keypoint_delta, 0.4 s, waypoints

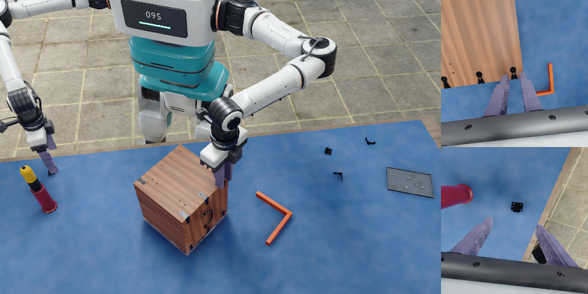R -548 1015 775, 0 100 0, -31 0 95, 90. L 13 877 597, 0 100 0, 64 0 76, 23. Base. Camera 1091, 0 78 63, 100 -1 0

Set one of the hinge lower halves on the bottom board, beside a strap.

R480517495488499537511499465 L500485500
